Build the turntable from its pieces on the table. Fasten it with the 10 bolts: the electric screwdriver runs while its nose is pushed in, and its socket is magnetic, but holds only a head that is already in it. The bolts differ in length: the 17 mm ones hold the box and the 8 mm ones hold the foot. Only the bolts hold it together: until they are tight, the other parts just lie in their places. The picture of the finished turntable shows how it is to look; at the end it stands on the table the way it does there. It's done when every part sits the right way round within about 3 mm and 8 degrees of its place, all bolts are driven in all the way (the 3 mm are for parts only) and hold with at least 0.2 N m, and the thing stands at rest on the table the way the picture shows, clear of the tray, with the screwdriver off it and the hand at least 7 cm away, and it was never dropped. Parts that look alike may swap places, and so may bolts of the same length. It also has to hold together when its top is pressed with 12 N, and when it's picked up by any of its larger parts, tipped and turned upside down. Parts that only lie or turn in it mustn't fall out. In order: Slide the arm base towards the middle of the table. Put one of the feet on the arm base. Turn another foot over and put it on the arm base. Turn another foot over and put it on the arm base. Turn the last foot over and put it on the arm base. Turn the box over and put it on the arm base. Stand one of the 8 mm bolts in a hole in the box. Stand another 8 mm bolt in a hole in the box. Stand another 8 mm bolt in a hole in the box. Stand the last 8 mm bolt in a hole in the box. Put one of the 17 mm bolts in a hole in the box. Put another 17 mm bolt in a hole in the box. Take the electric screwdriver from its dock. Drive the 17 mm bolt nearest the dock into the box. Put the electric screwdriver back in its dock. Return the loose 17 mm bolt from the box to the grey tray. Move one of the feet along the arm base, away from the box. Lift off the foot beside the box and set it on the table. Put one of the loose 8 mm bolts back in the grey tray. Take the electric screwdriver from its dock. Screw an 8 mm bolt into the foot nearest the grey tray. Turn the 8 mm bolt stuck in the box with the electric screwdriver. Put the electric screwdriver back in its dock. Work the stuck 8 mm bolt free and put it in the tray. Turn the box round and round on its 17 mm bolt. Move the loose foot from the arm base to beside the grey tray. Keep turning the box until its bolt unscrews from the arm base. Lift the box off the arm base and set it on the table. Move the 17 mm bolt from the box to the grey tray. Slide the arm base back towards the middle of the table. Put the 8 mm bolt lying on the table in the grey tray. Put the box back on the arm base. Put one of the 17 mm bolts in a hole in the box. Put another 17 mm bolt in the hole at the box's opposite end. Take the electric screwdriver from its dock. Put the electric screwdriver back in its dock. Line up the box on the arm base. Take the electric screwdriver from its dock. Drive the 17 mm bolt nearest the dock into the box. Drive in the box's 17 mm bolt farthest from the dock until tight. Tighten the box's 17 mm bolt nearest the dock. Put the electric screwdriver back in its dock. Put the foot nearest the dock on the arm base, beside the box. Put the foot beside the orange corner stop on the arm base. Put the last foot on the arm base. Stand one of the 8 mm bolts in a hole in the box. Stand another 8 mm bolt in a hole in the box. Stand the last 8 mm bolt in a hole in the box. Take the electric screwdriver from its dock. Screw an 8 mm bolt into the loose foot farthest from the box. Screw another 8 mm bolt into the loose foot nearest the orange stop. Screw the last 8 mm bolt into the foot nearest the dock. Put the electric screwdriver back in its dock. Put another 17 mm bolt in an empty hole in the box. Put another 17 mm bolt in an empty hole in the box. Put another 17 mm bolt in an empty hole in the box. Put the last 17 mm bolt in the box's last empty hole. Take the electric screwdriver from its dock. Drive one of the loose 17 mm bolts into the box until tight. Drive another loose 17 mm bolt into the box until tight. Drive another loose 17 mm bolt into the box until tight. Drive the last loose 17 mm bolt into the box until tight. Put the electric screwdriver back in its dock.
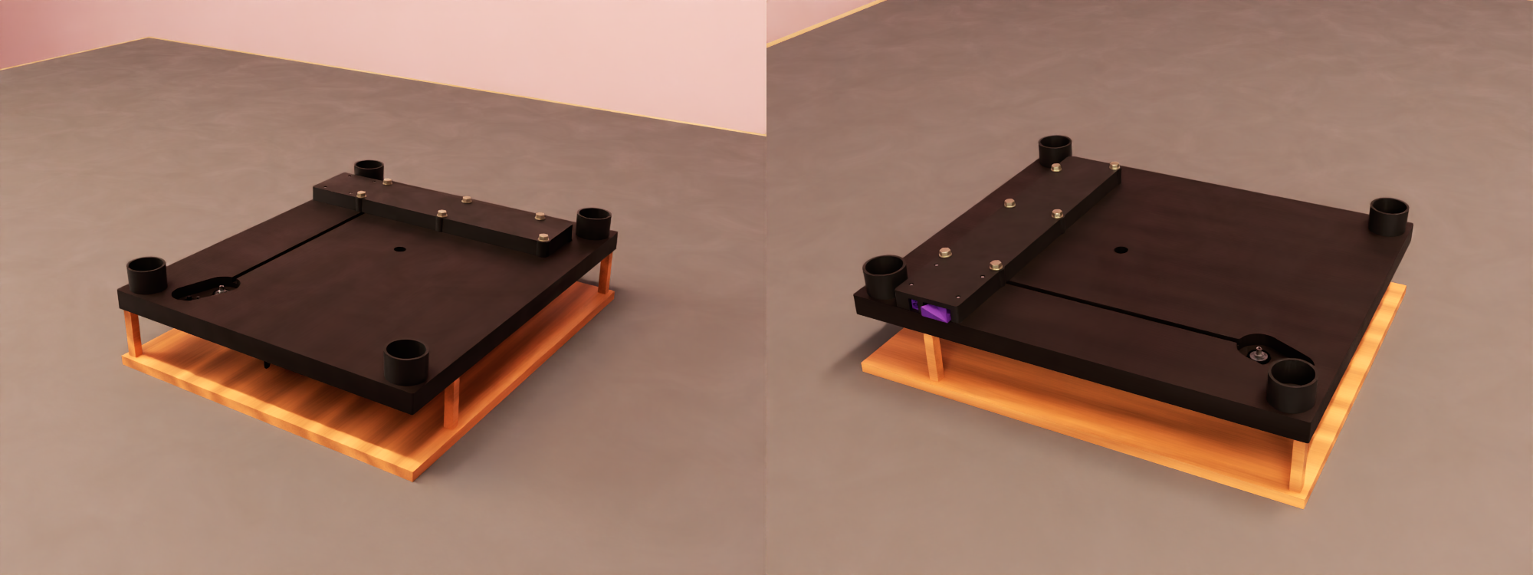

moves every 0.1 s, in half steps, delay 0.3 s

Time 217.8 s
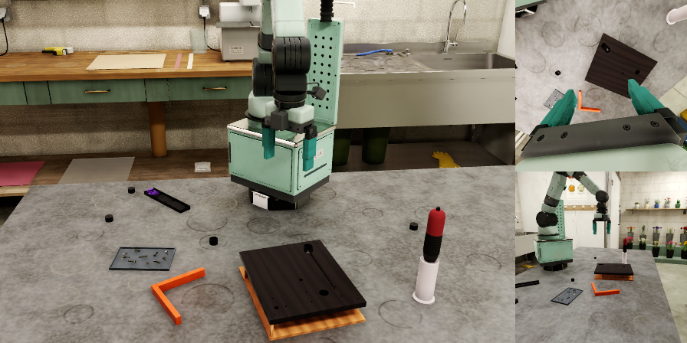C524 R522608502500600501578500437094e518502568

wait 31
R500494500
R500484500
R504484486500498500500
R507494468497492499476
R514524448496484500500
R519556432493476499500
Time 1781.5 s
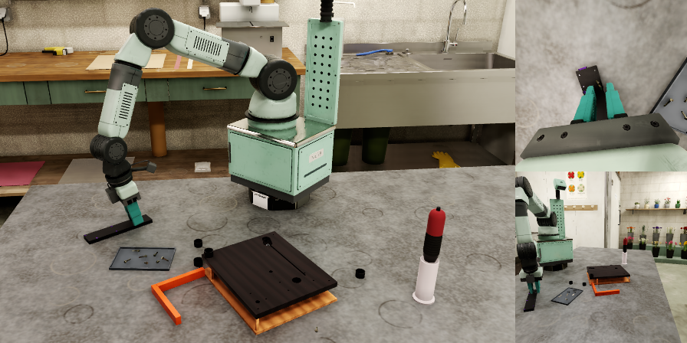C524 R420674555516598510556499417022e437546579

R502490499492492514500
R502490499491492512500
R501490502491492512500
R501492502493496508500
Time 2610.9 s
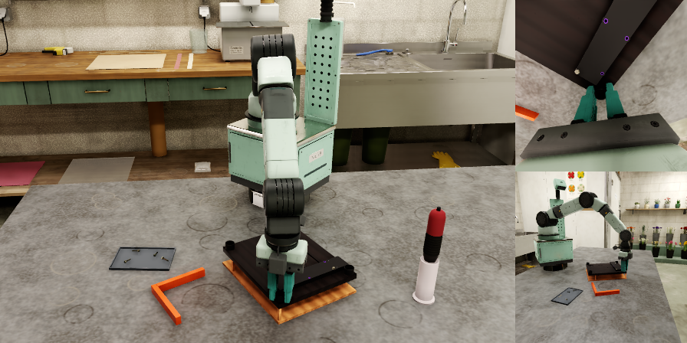C524 R518667460500600500597500474021e514555521

hold
hold
hold
hold
hold
hold
hold
hold
hold
hold
hold
hold
hold
hold
hold
hold
hold
hold
hold
hold
hold
R500498500
hold
hold
hold
hold
hold
hold
hold
hold
hold
hold
hold
hold
hold
hold
hold
hold
hold
hold
hold
hold
hold
hold
R500500500
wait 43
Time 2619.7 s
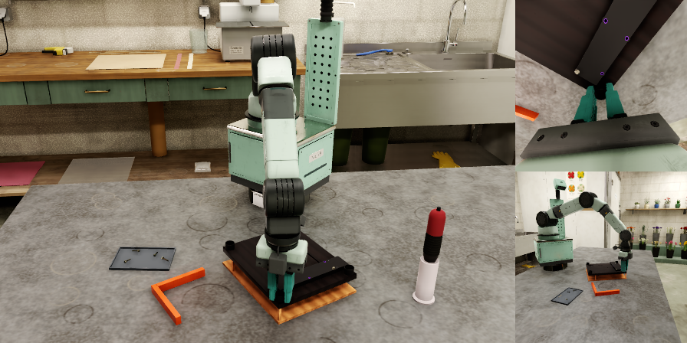C524 R518667460500600500597500474021e514555521

hold
hold
R500500500500500500514
R500500500500500500509
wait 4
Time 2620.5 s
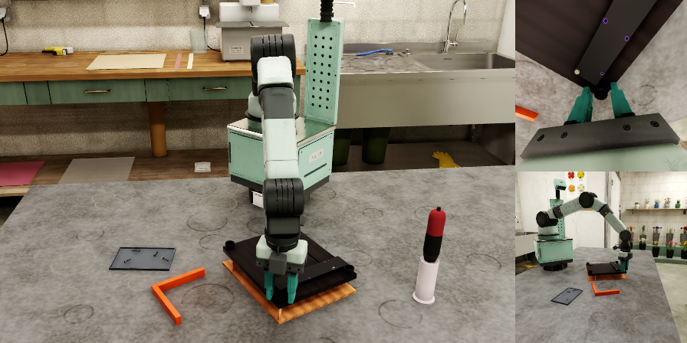C524 R518667460500600500597500474030e514555521

R500498500
R500496500
R500492500
R500484500
R500476500
R500474500
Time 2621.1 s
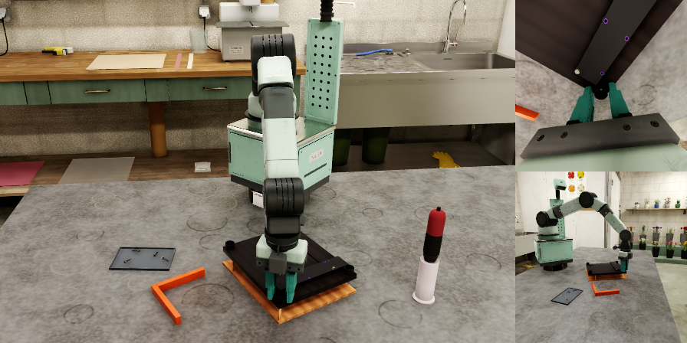C524 R518666460500600500597500474030e514554521

R497474504499502498500
R485470513500508496500
R465474527501518490505
R443488546502534483500
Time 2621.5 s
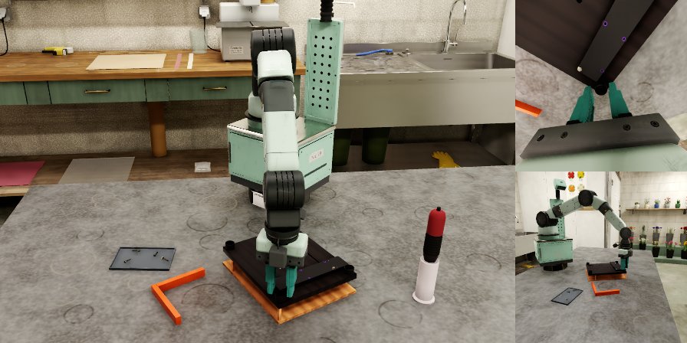C524 R518662460500600500597500474030e513550523

R428506559505546476500
R422514565507556471497
R419514564508562466500
R422514562509564463500
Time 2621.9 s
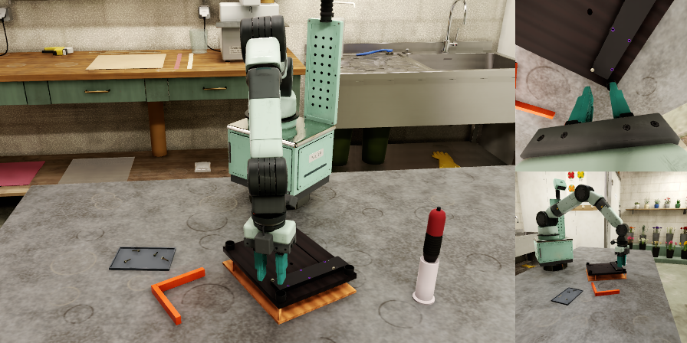C524 R509658467509600500590492458035e502543527

R423514559511566462500
R427514555512566461500
R425512554512564461500
R423512555513562458500
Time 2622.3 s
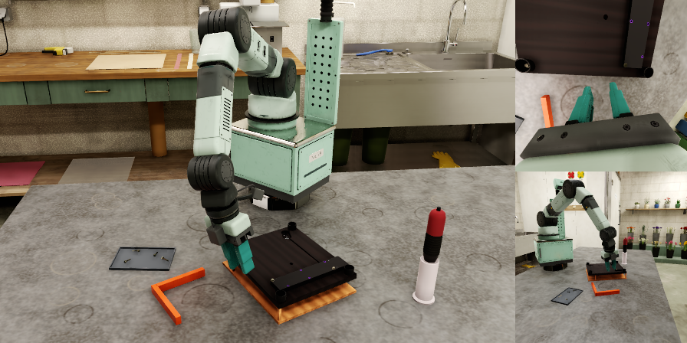C524 R493661479532595497560477423032e478543535

R421512556513560458500
R419512557513558458500
R414512560515558457500
R415514557513552458500
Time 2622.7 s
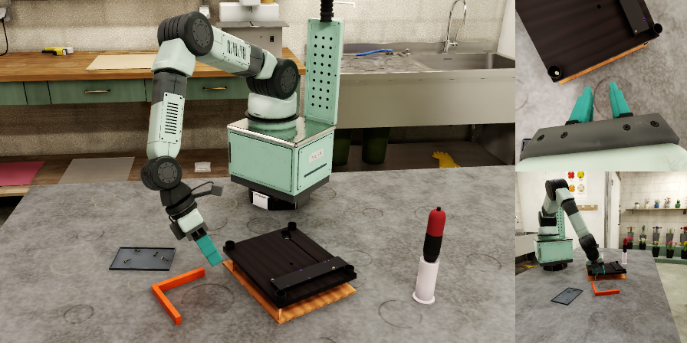C524 R478663490554583485512475404032e456549548

R415516557512544461500
R421518556511536466500
R433518549509528475500
R453526535505518484500
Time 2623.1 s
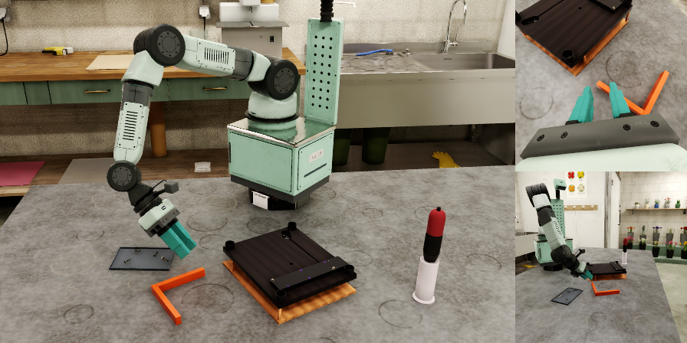C524 R460666502567567469468488406032e440559562

R474528519501510490500
R489518509
hold
hold
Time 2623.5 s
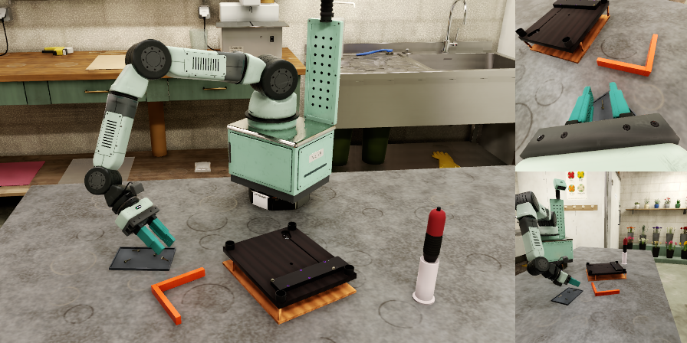C524 R448670511571557459451499413032e434569570

hold
hold
hold
hold
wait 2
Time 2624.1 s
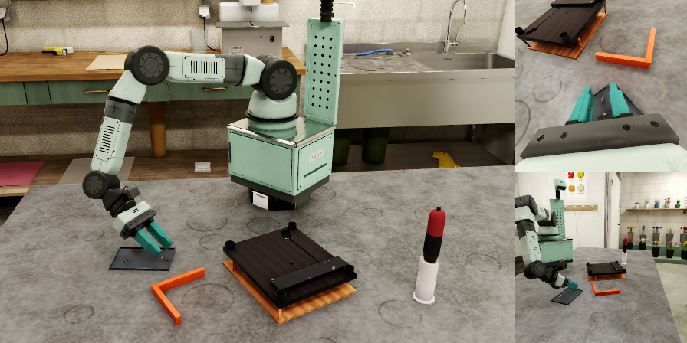C524 R447671512571557459450500413032e433569570

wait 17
R501504502502500499482
R499512503502502499500
R500520504502504499500
R499522503
R500518500
R500512500
R500508500
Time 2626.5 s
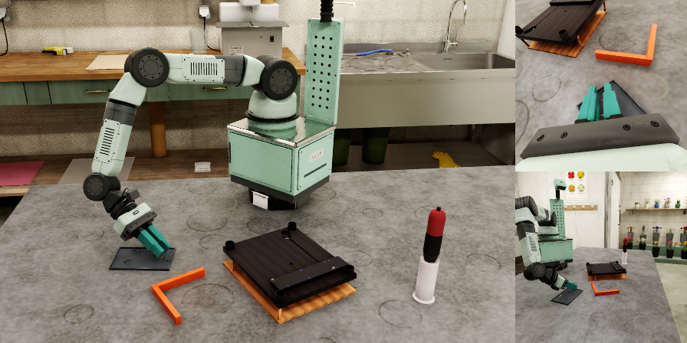C524 R448674512571556458449501414014e433572570

hold
hold
R500502500500500500486
hold
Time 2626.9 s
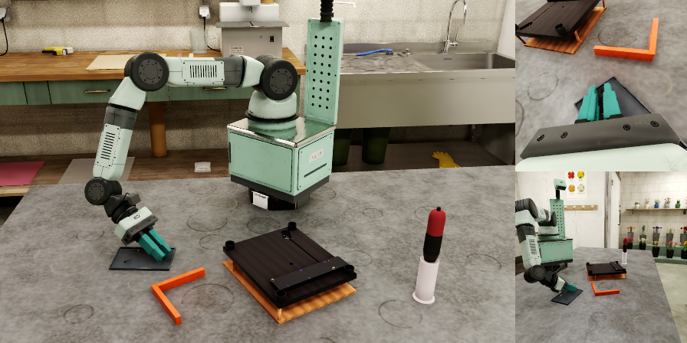C524 R447676512571556458449501414014e433573570

hold
hold
hold
hold
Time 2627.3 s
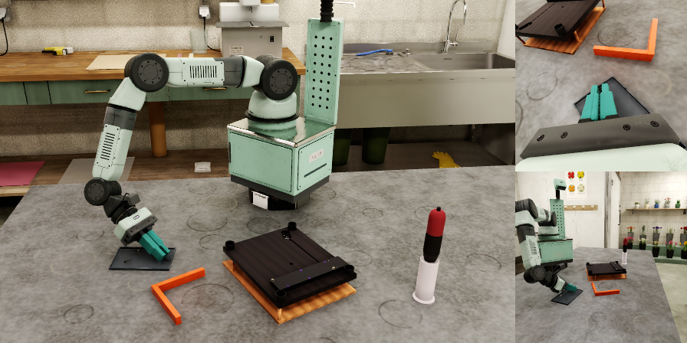C524 R447676512571556458449501414006e433574570

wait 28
R501500502
R501492502
R500480500501500502500
R505460497497496506500
R511442496492488511500
R522424494484478520500
R535412489478468531500
